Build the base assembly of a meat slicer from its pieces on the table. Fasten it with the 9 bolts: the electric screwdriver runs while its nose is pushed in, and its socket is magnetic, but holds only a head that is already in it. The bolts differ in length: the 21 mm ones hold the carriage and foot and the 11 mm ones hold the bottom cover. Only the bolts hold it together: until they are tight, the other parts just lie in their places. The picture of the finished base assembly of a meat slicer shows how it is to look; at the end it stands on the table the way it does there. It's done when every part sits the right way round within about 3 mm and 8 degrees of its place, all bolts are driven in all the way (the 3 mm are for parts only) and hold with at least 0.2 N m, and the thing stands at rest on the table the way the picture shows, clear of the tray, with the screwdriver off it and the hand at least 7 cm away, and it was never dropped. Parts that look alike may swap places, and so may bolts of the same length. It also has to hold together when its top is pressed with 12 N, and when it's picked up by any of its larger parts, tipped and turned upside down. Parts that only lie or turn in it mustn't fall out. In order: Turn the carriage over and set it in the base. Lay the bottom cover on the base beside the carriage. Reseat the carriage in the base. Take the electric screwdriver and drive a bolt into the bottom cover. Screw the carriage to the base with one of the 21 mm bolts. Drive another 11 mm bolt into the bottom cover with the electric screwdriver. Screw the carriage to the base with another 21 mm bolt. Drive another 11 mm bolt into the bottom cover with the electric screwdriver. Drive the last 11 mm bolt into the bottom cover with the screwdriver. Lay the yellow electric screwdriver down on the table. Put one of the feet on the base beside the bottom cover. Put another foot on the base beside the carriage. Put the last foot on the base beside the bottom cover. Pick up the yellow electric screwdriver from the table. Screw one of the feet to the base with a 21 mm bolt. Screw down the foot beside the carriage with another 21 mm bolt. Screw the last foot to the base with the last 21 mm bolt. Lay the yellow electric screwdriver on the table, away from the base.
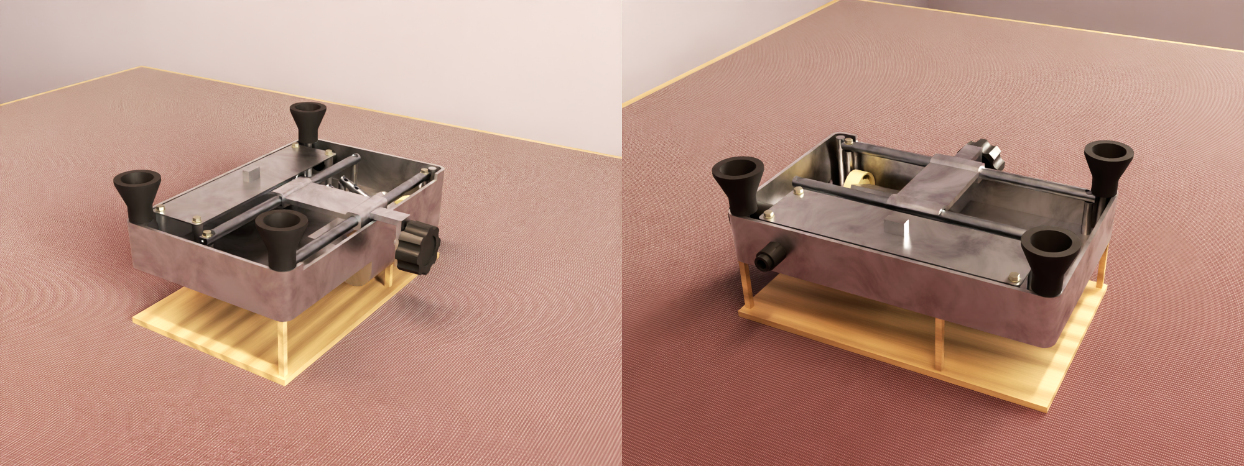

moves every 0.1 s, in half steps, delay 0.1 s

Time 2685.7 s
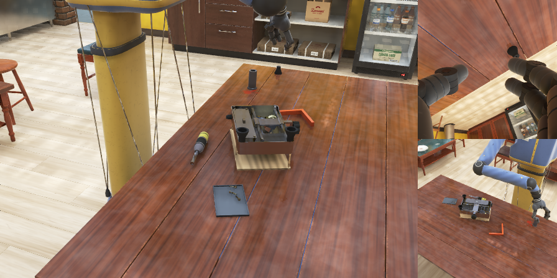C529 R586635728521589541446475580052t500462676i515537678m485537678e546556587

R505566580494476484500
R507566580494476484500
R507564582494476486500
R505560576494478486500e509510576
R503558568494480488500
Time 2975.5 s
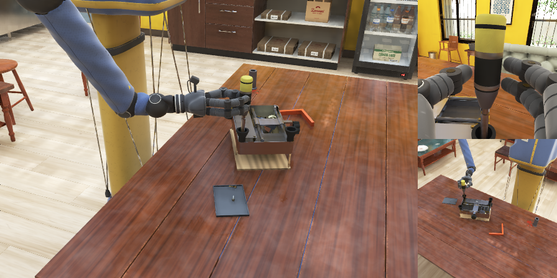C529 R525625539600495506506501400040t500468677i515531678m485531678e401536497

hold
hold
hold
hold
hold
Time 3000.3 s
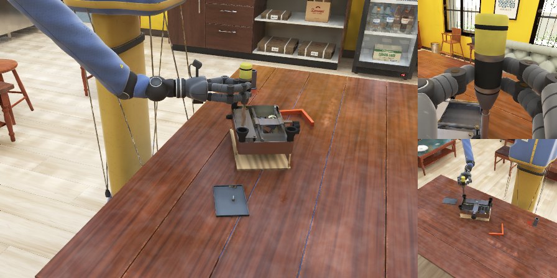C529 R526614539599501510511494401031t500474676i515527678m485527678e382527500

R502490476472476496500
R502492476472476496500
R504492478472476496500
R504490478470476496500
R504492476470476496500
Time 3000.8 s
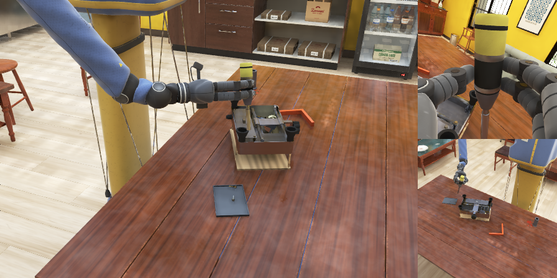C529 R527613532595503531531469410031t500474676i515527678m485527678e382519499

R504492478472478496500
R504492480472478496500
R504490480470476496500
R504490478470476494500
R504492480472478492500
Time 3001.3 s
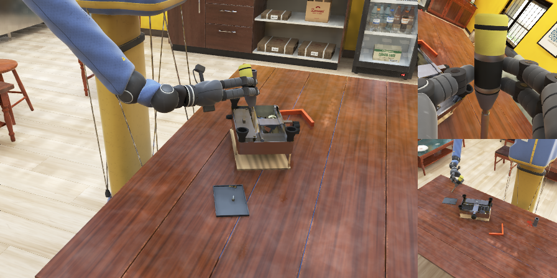C529 R528612527586510549546445431030t500474676i515527678m485527678e383513498

R504496482474480488500
R504500484474480484500
R504502486474480482500
R504502484476480482500
R504502484476480480500
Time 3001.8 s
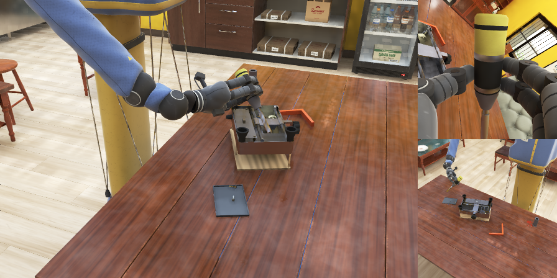C529 R529613522577513562548424456030t500474676i515527678m485527678e385515498

R504502484476480480500
R506502484476480480500
R506500484476480480500
R506500486476480480500
R506500486474480480500
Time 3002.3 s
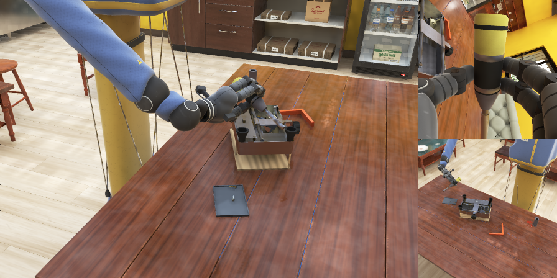C529 R530615517567514573537409483030t500474676i515527678m485527678e389521497

R506502488474480480500
R504502488476482480500
R504500486476482480500
R504500488476482478500
R506500490478482476500
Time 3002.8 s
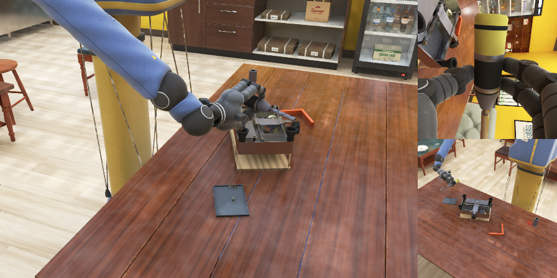C529 R531616512557519580519402509030t500474676i515527678m485527678e395524496

R506502492480482474500
R506504490480484474500
R506504490480484474500
R504504492480484474500
R504504492480484474500
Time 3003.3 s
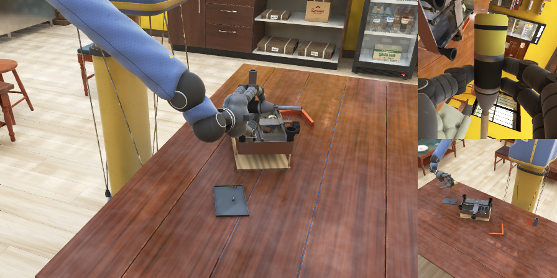C529 R533619509549521584492404528030t500474676i515527678m485527678e405525494

R504504492480482474500
R506504494480482472500
R506504492480484472500
R504504492480484474500
R506504494480484474500
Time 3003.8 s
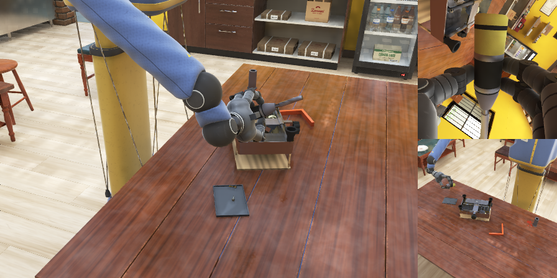C529 R534621506543525587463417542030t500474676i515527678m485527678e416523493

R506504494480484474500
R502502496484488480500
hold
R498496502
hold
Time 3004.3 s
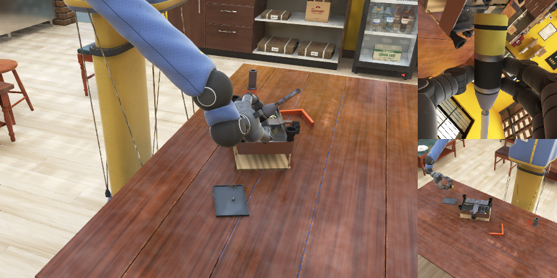C529 R535623504538529588446430547030t500474676i515527678m485527678e423519492

hold
hold
hold
R500496502496496496500
R502500498488490486500
R506504496484486476500m500482494
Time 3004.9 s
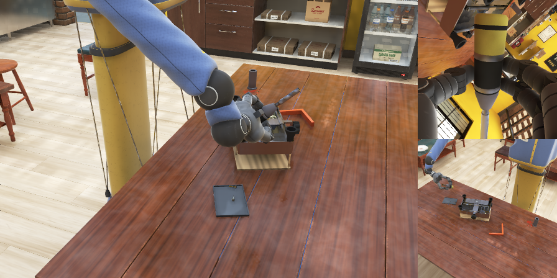C529 R535623504537530588443432547030t500474676i515527678m485527678e424518492

R506506496482486472500
R506508498480486472500
R504506496480484472500
R504506498480484472500
R506506498480486472500
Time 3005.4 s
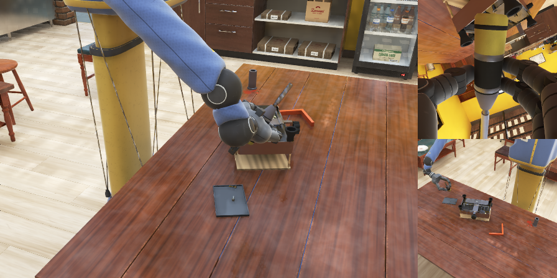C529 R537627502533536587422458547030t500474676i515527678m485527678e431514491

R506506498480486472500
R506506496480484472500
R504506496480484474500
R504506496480486474500
R504506496480486472500
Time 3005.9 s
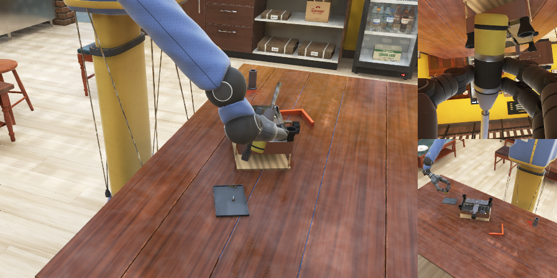C529 R539630500532544584409488540030t500474676i515527678m485527678e435510491

R504504498480484472500
R506504498480484474500e516504502
R506506498478484474500
R504510500478484476500e510506502
R506506502476484476500
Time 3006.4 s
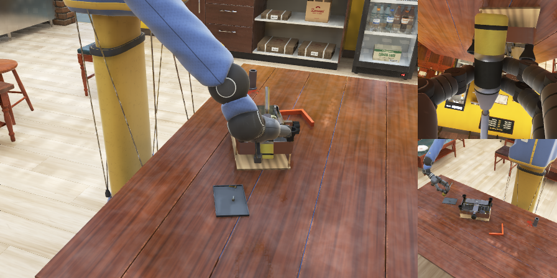C529 R540634499531552580405519525030t500474676i515527678m485527678e437508491

R504510502476484478500e506510502
R506508502476484478500
R504512502476484478500e500516502
R506510502476484478500t500520493
R504510502476484478500e492514500
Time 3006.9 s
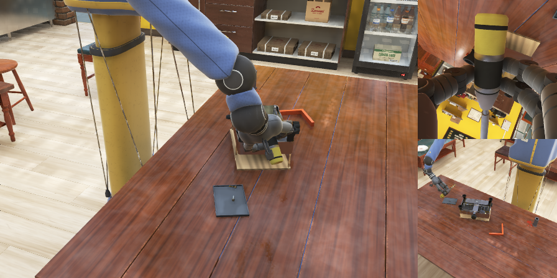C529 R542638498532562572409542504030t500474676i515527678m485527678e436508491

R506508502474484476500
R504508500474484476500
R506506500476484476500
R506512502476484478500
R506512504474484480500e498512502
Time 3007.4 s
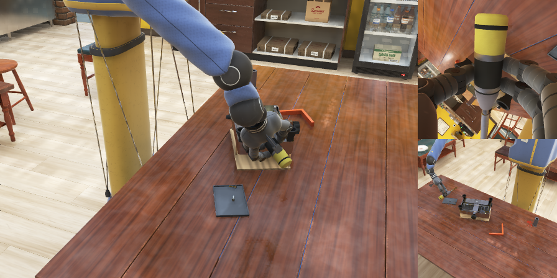C529 R545643498536570562422559479030t500474676i515527678m485527678e432509491

R508512504474482482500
R506516504472482486500
R506520508470484488500
R508516508468484488500e502504500
R508516508468482490500e500514500
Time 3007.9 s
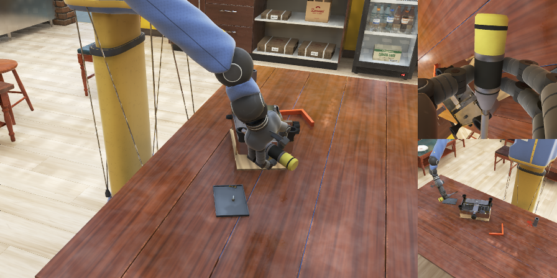C529 R547649498537579549436560452030t500474676i515527678m485527678e431508491

R506518506468482492500
R504518506468484490500
R506516506470484490500
R504520510468482490500
R508520510468482490500
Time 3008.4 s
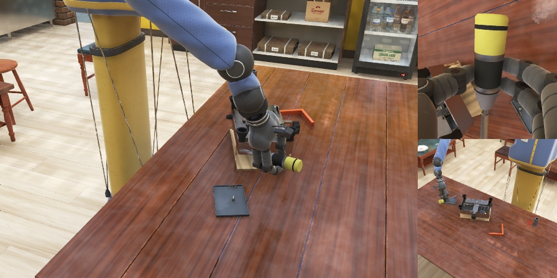C529 R549655499538587531452547426030t500474676i515527678m485527678e430509491

R506518510470484490500
R504518508470484492500
R504518508474486492500
R504520504480490494500
R502524502486494496500
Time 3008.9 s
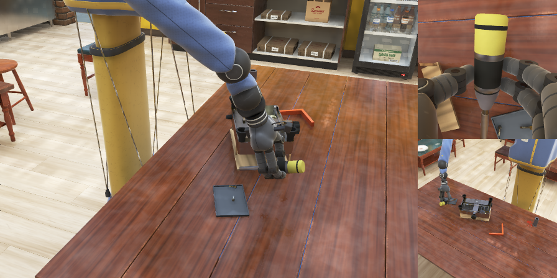C529 R552662500542590513467528410030t500474676i515527678m485527678e432511491

R500528502494496498500
R498526502
hold
R498498504
hold
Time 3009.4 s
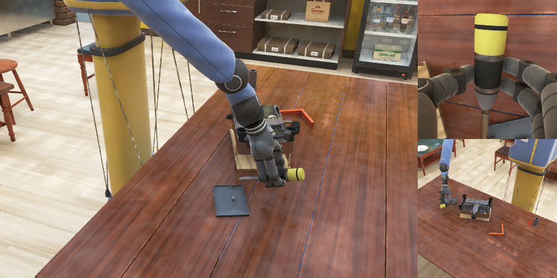C529 R552669499542590510469525408030t500474676i515527678m485527678e435514492

hold
hold
hold
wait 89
Ri500483494
R498496500502498498500
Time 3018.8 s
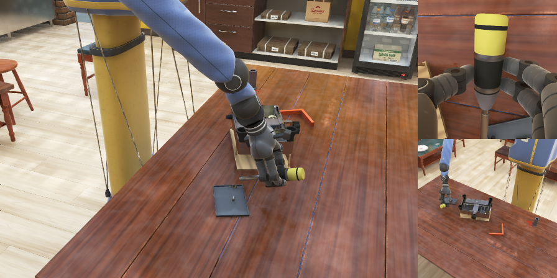C529 R552669499543590510469525408030t500474676i515527678m485527678e435514492

R494500496514492494500
R492504492524488488500
R492504490530486486500
R492506492530484486500
R494504492528484486500
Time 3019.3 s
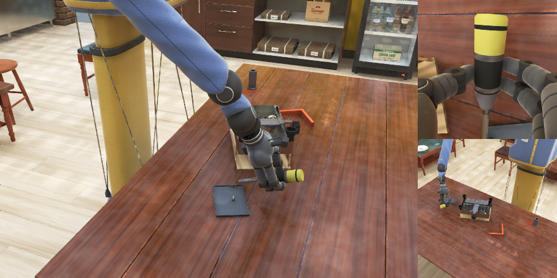C529 R551670498547584527479540411030t500474677i515527678m485527678e434517492

R496504494524488488500
R496504496516492492500
R496506500508496496500
R496506502
R496504504
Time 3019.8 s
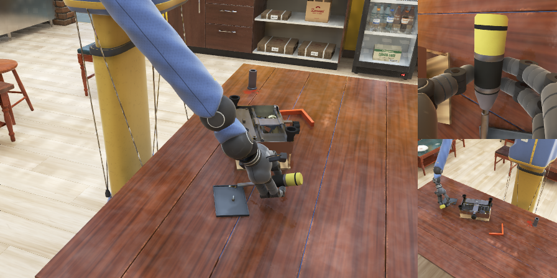C529 R551673497550573546491557419030t500474677i515527678m485527678e437523493

R498500502
hold
hold
hold
hold
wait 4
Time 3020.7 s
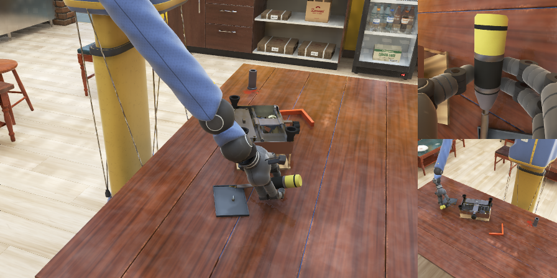C529 R550674497550573546491557419030t500474677i515527678m485527678e437524493

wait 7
R496494504
R494494504
R494492502498500498500
R492494502
R488494502
R484494502
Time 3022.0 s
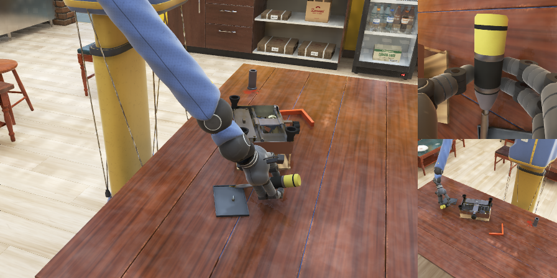C529 R549674497551573546492557418030t500474677i515527678m485527678e436524493

R482494500
R480494500
R482494502
R484494502
R484496500
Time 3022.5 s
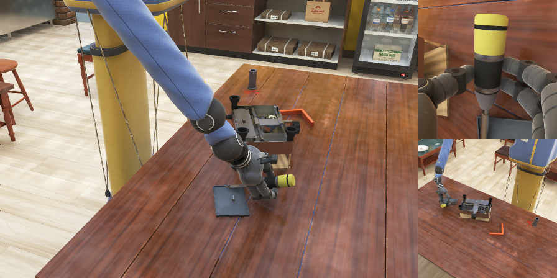C529 R545674497551573546492557418030t500474677i515527678m485527678e432523493

R484496500
R484496502
R482494502
R482494502
R484492502
